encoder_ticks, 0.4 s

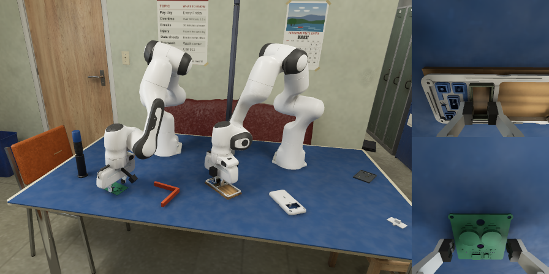R joints 38 33 -38 140 45 21 -113, 507 -440 27, -3 -8 -100, 96 -28 -1, 64. L joints 29 26 14 139 -23 16 21, 380 9 29, 0 0 -100, 68 73 0, 17. Camera 1489 128 681, -92 -16 -36, -18 98 2
2480,2422,1612,3639,2563,2292,765,64,2384,2345,2211,3633,1789,2234,2287,17

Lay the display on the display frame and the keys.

2462,2435,1632,3630,2578,2283,755,64,2383,2348,2211,3633,1790,2233,2286,17
